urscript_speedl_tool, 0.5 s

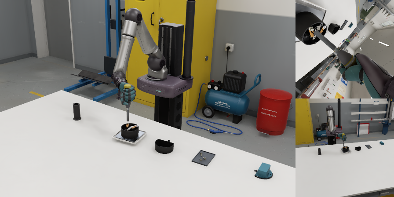R -115 659 1545, -30 7 -95, 94 16 -29, 0, tips 36 63 103, 19 34 73, 6 34 74, -9 28 69, -20 27 69. Base. Camera 880, 1 38 92, 100 -1 0

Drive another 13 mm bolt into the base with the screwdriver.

speedl(in_tool([-0.024, -0.004, -0.002, 0.00, 0.00, 0.00]), a=5)
rq_move(255)
set_thumb([0.000, 0.000, 0.000])
set_index([0.000, 0.000, 0.000])
set_middle([0.000, 0.000, 0.000])
set_ring([0.000, 0.000, 0.000])
set_little([0.000, 0.000, 0.000])
set_base([0.000, 0.000, 0.000])
